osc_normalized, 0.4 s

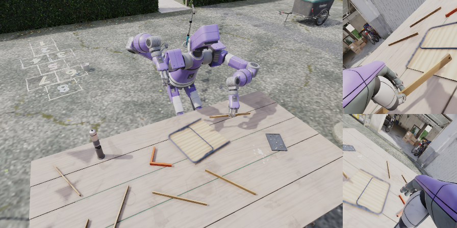R 369 -383 381, 0 0 -100, 100 0 0, 96, tips 15 -12 123, 21 106 124, 4 106 125, -13 107 122. L 569 20 104, 0 1 -100, -93 38 0, 0, tips 17 -43 122, 24 -58 125, 6 -57 125, -11 -43 56. Base. Camera 1430 -815 1063, -70 31 -64, 42 91 -1

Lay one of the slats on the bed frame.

[0.000, 0.000, 0.000, 0.000, 0.000, 0.000, -1.00, 0.000, 0.000, 0.000, 0.000, 0.000, 0.000, 0.000, 0.000, 0.000, 0.000, 0.000, 0.000, 0.017, -0.393, -0.007, 0.001, 0.005, -0.709, 1.00, -0.008, -0.002, -0.001, 0.000, 0.000, 0.000, 0.000, 0.000, 0.000, 0.000, 0.000, 0.000, 0.000, 0.000, 0.000]
